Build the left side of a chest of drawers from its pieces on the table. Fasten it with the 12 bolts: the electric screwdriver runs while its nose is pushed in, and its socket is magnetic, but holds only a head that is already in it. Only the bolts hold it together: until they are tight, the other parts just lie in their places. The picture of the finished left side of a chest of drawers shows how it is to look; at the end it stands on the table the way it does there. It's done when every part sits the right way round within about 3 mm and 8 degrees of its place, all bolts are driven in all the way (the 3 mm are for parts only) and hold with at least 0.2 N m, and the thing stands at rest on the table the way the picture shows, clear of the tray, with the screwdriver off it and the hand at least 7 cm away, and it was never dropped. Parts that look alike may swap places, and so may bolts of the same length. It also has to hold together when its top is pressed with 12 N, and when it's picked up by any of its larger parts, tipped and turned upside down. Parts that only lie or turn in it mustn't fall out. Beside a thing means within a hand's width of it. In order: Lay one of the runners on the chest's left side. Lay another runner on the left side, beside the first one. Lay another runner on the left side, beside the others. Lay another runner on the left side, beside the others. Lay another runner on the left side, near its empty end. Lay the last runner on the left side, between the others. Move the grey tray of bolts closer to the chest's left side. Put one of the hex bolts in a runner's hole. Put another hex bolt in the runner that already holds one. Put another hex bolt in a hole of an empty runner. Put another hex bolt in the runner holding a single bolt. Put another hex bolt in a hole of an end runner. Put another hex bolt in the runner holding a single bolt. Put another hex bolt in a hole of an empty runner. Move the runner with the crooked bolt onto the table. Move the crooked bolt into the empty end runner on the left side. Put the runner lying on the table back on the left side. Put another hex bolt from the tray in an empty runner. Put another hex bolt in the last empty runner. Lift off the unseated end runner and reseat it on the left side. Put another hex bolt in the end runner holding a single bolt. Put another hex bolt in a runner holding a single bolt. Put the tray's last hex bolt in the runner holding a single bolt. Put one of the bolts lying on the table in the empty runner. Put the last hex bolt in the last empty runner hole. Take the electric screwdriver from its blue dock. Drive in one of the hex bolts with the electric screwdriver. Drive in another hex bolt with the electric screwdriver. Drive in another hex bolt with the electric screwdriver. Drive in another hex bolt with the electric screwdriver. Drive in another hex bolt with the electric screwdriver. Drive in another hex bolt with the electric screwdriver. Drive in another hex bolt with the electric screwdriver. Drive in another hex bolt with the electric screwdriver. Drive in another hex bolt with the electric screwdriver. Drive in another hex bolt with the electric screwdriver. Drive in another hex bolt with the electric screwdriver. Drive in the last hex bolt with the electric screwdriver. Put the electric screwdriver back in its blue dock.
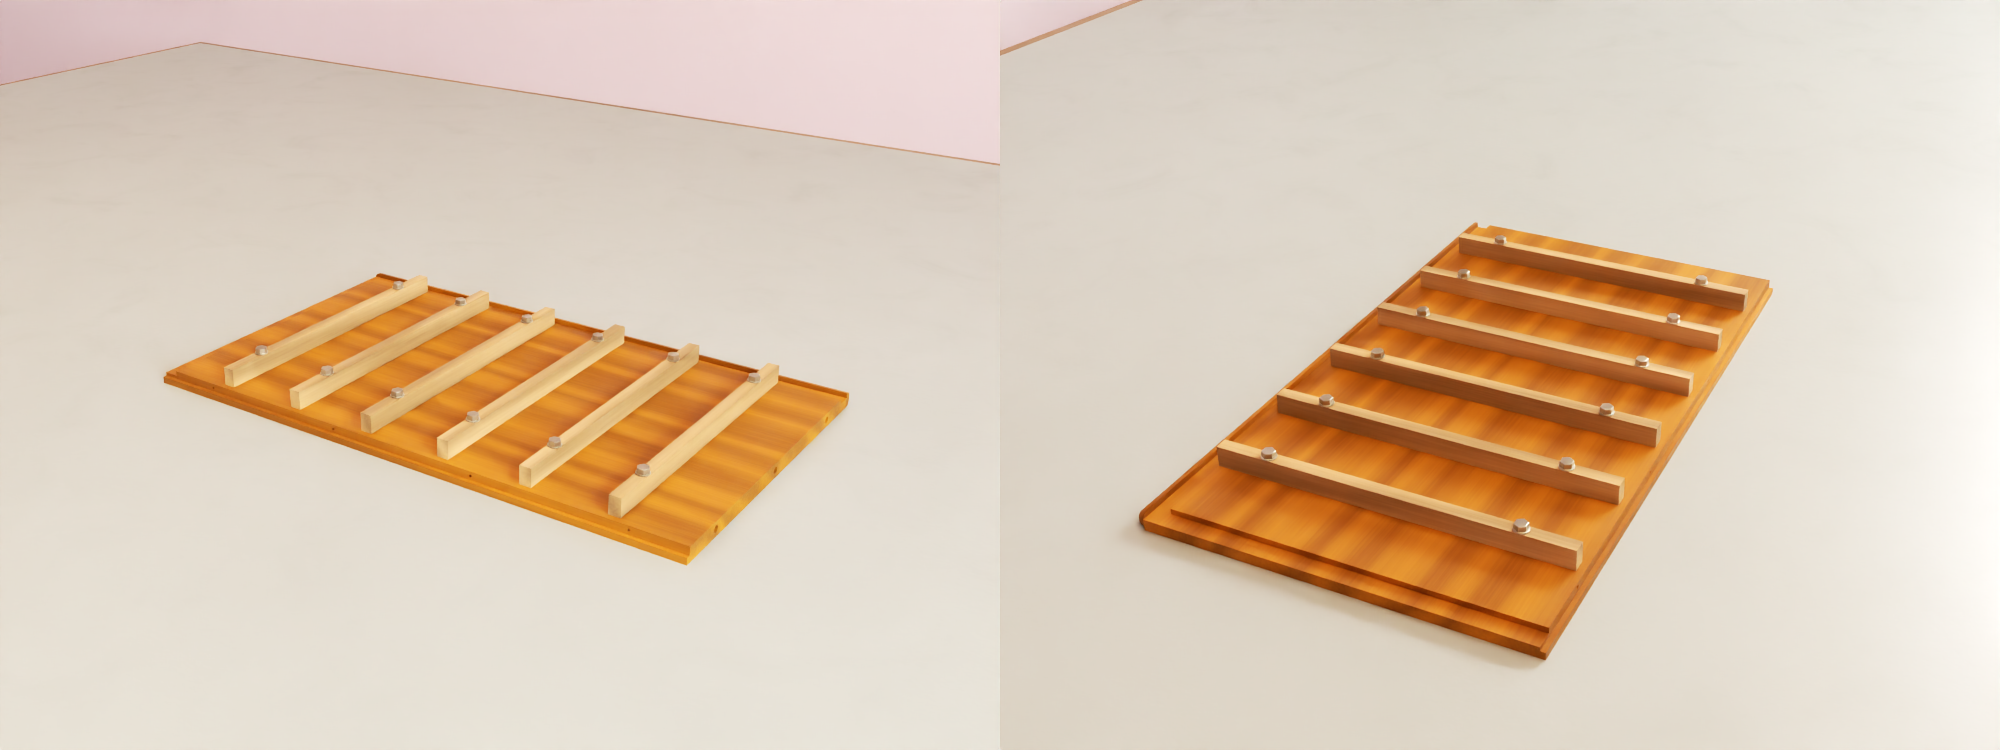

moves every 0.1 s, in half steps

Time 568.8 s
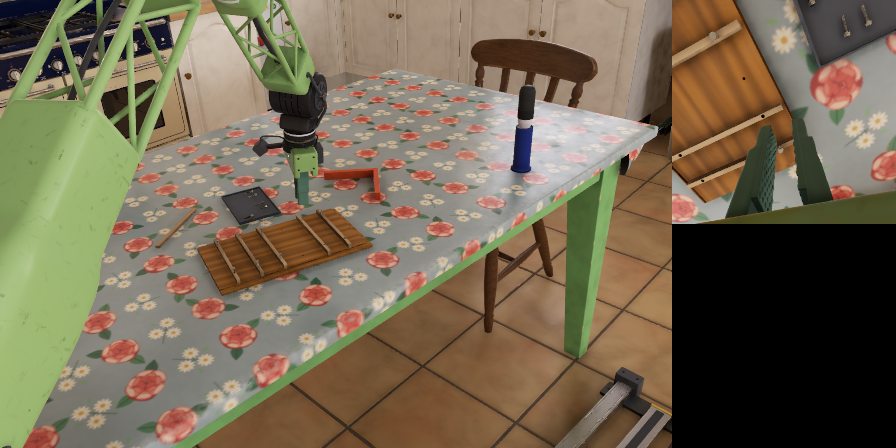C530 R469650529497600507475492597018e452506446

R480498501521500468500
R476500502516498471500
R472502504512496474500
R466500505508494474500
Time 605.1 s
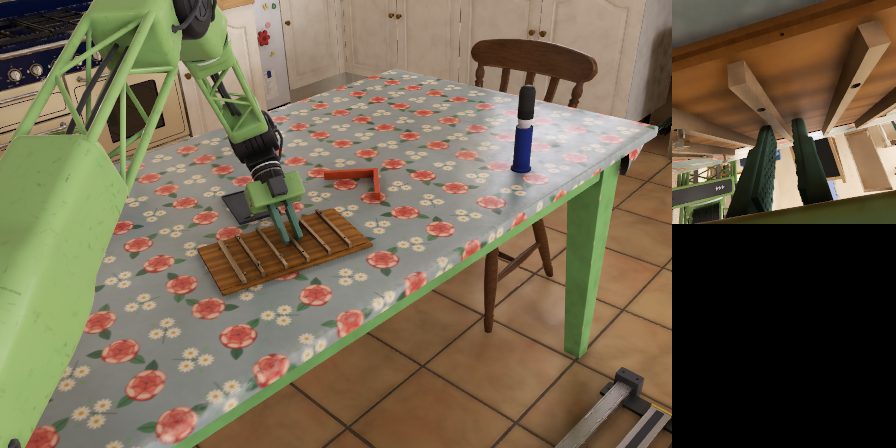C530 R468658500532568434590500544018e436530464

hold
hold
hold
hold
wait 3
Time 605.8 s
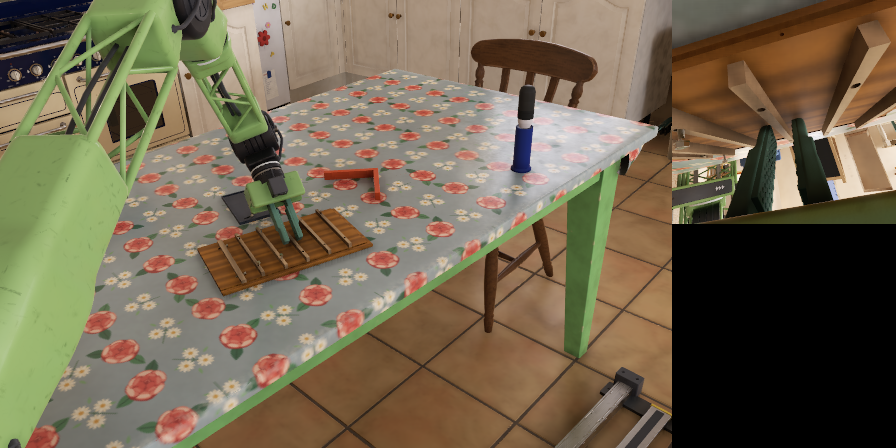C530 R468658500532568434590500544018e436530464

hold
hold
hold
hold
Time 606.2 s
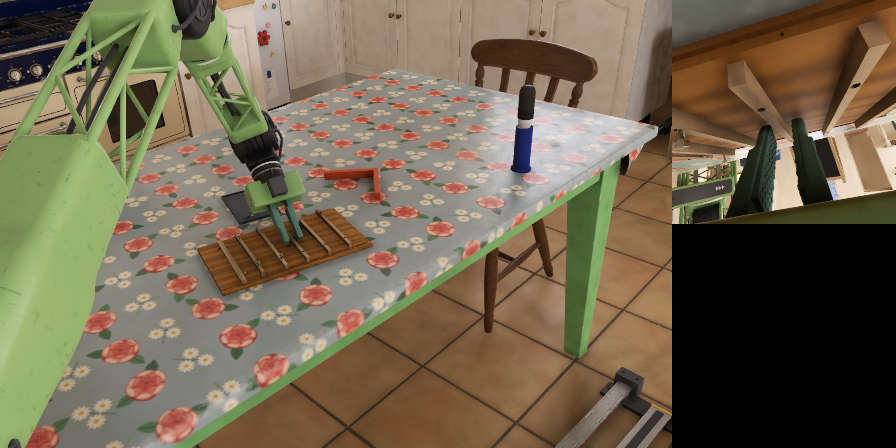C530 R468658500532568434590500544018e436530464

hold
hold
hold
hold
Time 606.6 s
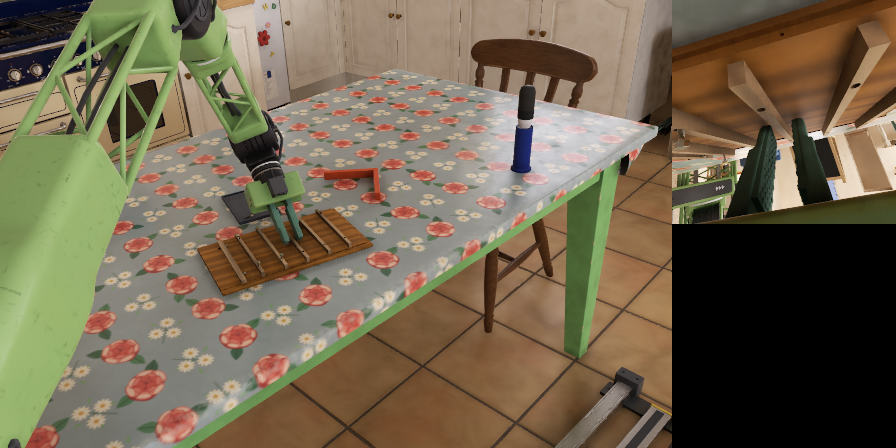C530 R468658500532568434590500544018e436530464

hold
hold
hold
hold
hold
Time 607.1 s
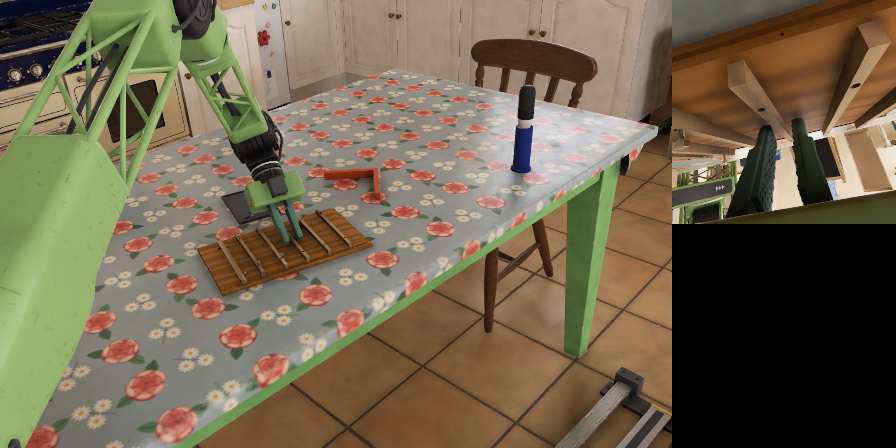C530 R468658500532568434590500544018e436530464

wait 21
R500500498
R500492498
R500476500
R499462504500502500494
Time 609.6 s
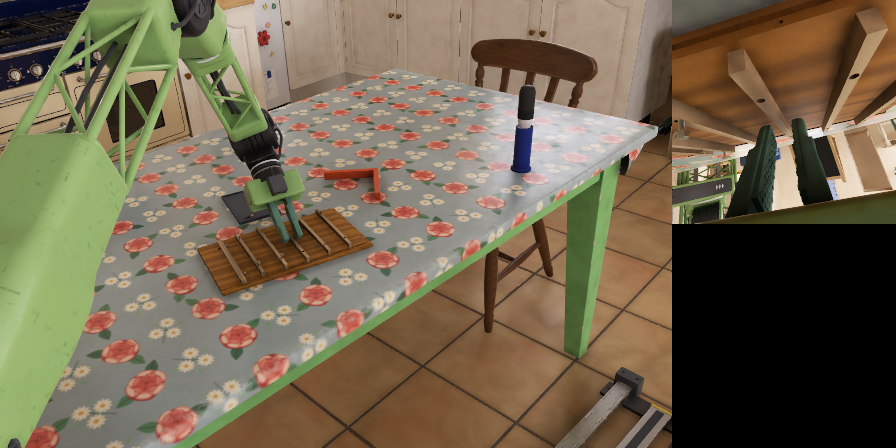C530 R468656500532568434590500544018e436528463

R498460511500510500500
R494468515498516502500
R492480526498526502504
R489492534496534501500
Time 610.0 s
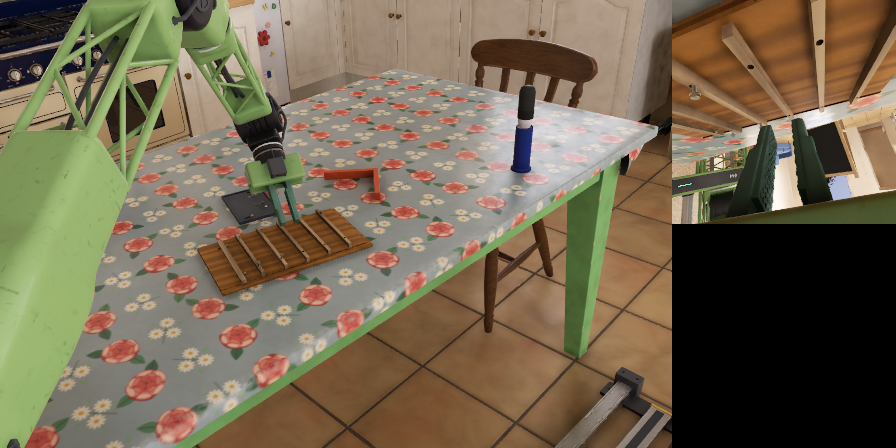C530 R467649504524568431594501533012e438527462

R486502539494538501500
R484506539496538503500
R484506539496540503500
R486504541496540503500
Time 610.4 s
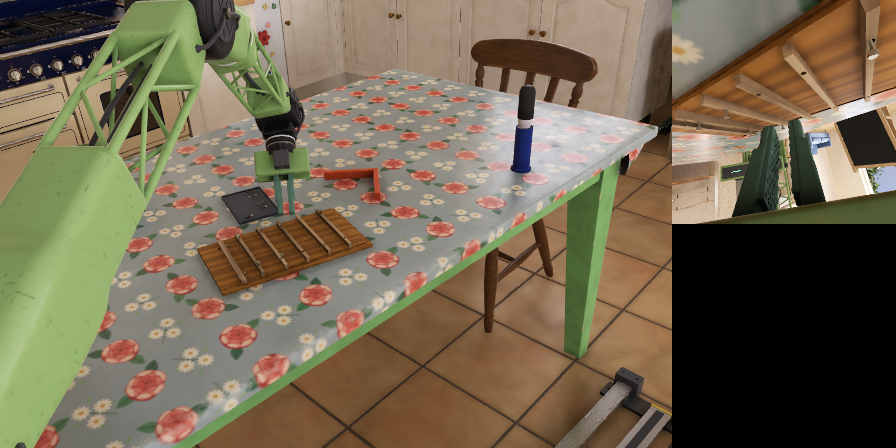C530 R463649512503566425600502505012e443539466

R486504543496540501500
R485502543496540501500
R485504543496540503500
R486506541496540503500
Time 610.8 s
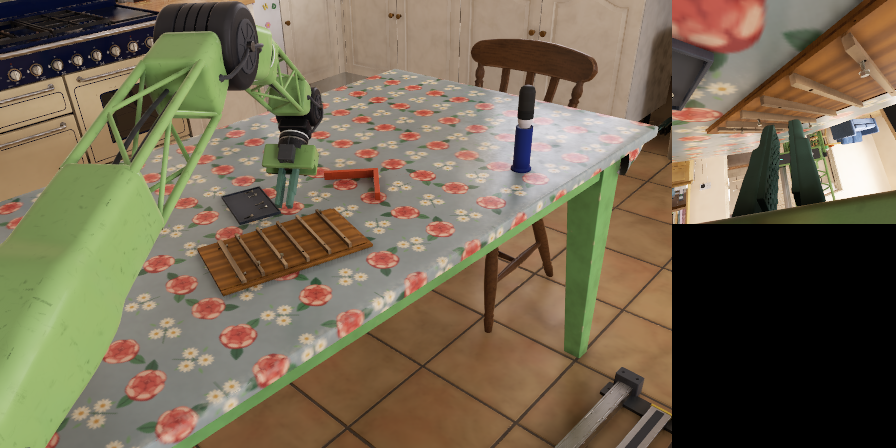C530 R461649520483564425598502480012e449552469

R488504540496542503500
R486506543496542503500
R487504545496540503500
R487504545494540503500
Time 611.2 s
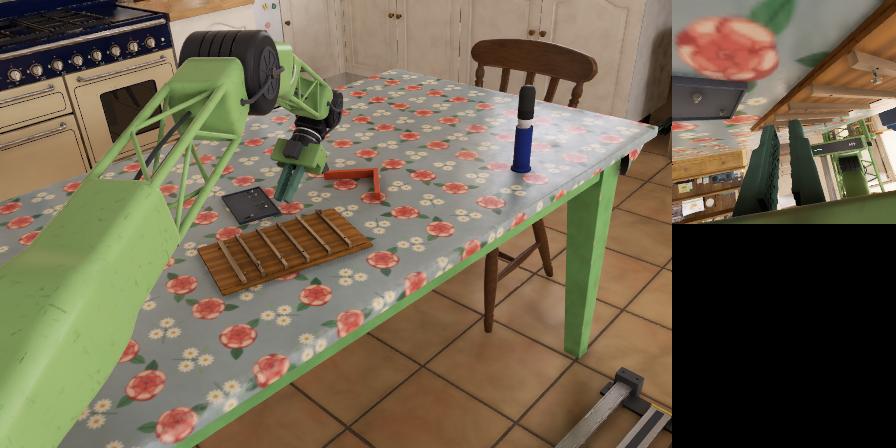C530 R457650530459562433586503450012e456562471

R487504545496542503500
R487504545496542503500
R485502545496542503500
R483504547496540503500
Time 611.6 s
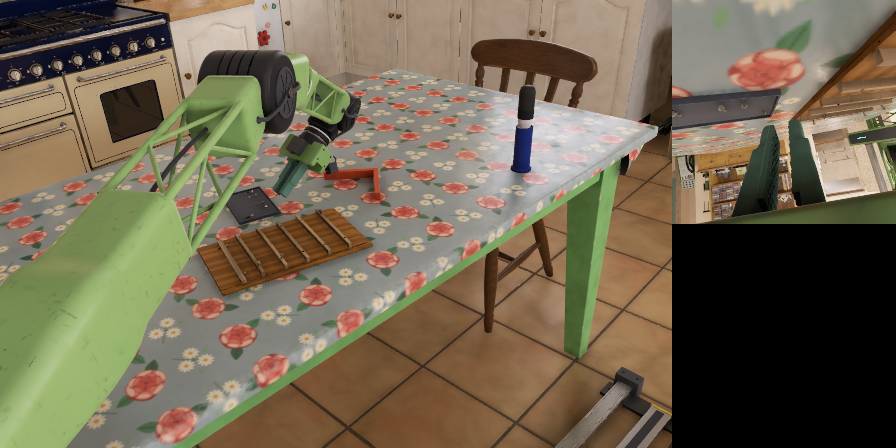C530 R454651539440559446568502427012e461569471

R483504545496540503500
R485502545496542503500
R488502542498538500500
R490502538498532500500
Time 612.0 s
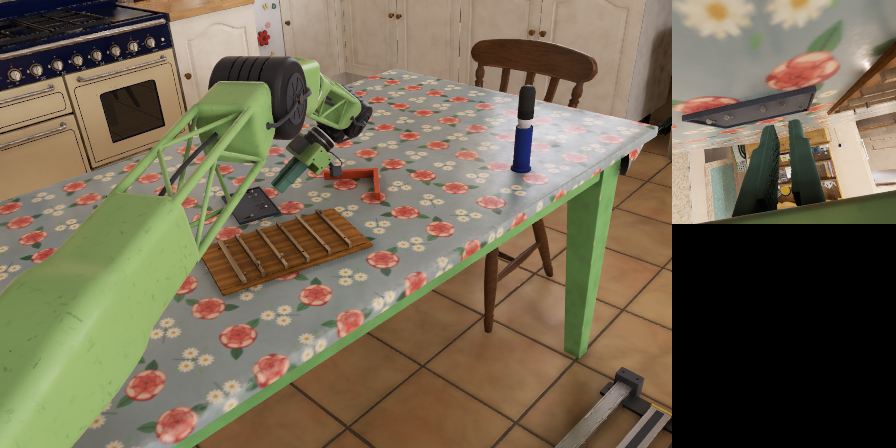C530 R451651548427557463545500411012e465570470

R492500528498524502500
R497500517500518502500
R497498509
hold
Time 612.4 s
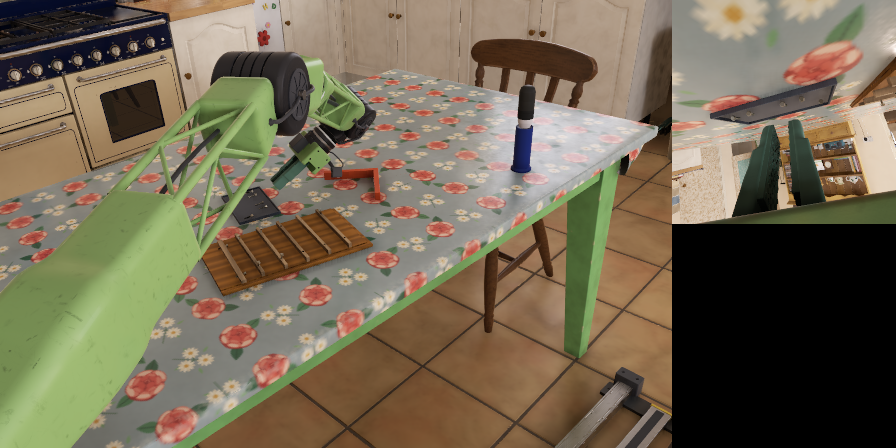C530 R450651552422556472533500406012e466569470

R500504502
hold
hold
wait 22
R498502498
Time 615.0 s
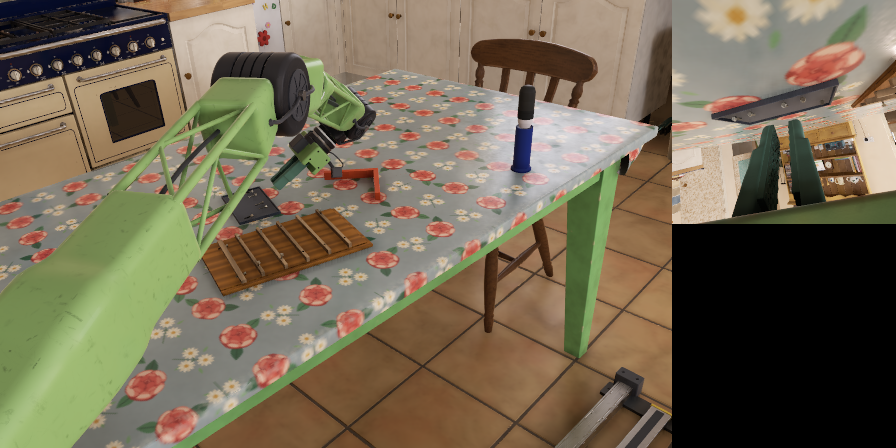C530 R450651552422556473533500406012e466569470

R493506495
R483508493
R474512492
R470516491
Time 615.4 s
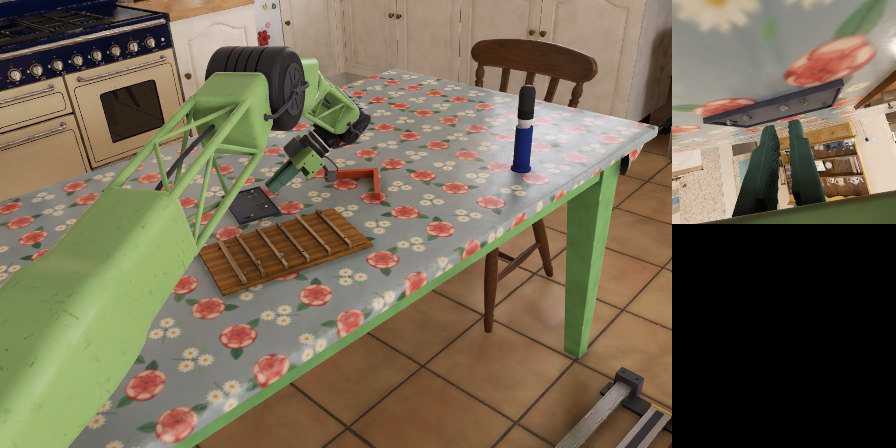C530 R446653551422556473533500406012e464567470

R470518491
R476516492
R483514495
R491512495
